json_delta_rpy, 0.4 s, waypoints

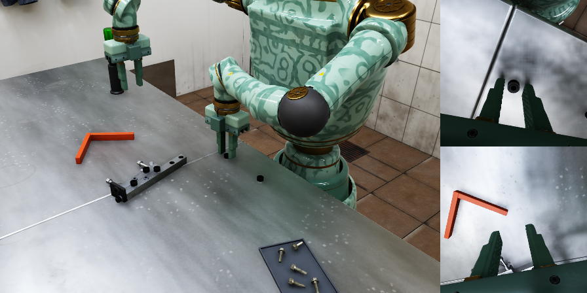R 477 -250 162, -1 0 -100, -100 0 1, 34. L 347 0 19, 0 1 -100, -18 98 1, 26. Base. Camera 951 760 613, -52 -68 -51, -79 61 0

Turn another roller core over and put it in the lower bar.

{"right": {"position": {"x": 0.4, "y": 0.1, "z": 0.2}}, "left": {"position": {"x": -0.3, "y": -0.3, "z": -2.4}, "rotation": {"roll": -0.1, "pitch": -0.1, "yaw": 0.0}, "grip": 0.10}, "base": {"forward": 0.1, "left": 0.2, "turn_left": 0.0}}
